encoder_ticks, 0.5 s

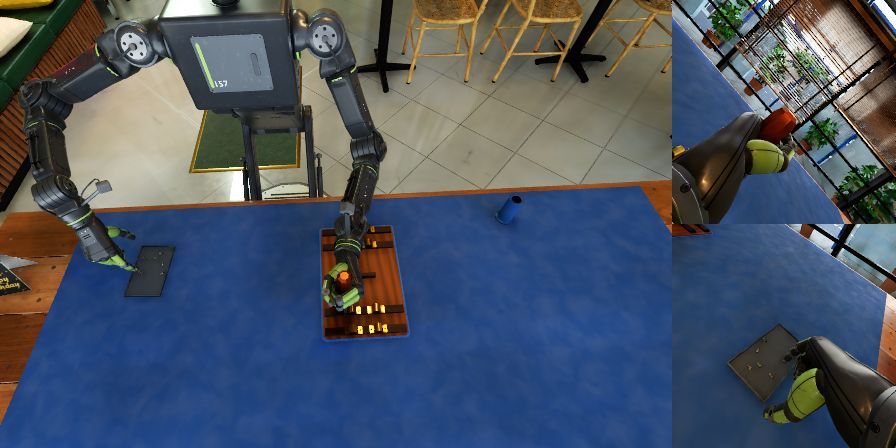R joints 20 69 -34 104 77 -53 11, 426 -323 41, -21 21 -96, 95 28 -14, 53, tips 15 0 124, 15 93 125, 6 43 74, -10 41 66, -21 39 60. L joints 18 21 -17 88 -23 -6 133, 642 188 176, 68 -73 3, -73 -68 -11, 0, tips 35 -64 102, 20 -37 68, 6 -36 68, -9 -32 64, -22 -30 62. Torso joints 391. Base. Camera 860 226 824, -53 0 -85, 4 100 -2
2278,2837,1665,3235,2928,1446,2173,53,15,0,124,15,93,125,6,43,74,-10,41,66,-21,39,60,2253,2290,1859,3051,1791,1976,3560,0,35,-64,102,20,-37,68,6,-36,68,-9,-32,64,-22,-30,62,391,0,0,2048

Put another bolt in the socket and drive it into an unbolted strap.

2278,2839,1666,3237,2929,1446,2173,53,15,0,124,15,93,125,6,43,74,-10,41,66,-21,39,59,2258,2301,1854,3066,1807,1961,3554,0,35,-66,102,21,-47,57,5,-46,58,-11,-43,52,-22,-40,47,390,0,0,2048
